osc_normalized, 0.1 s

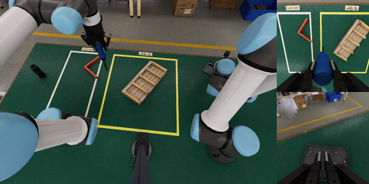R 565 -447 54, 60 -27 -75, -41 -91 0, 8. L 410 248 310, 1 0 -100, 0 -100 0, 35. Camera -96 7 845, 47 5 -88, 11 -99 0

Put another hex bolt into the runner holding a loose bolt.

[-0.034, 0.016, -0.029, 0.000, 0.000, 0.000, 0.79, 0.000, 0.000, 0.000, 0.000, 0.000, 0.000, 0.53]
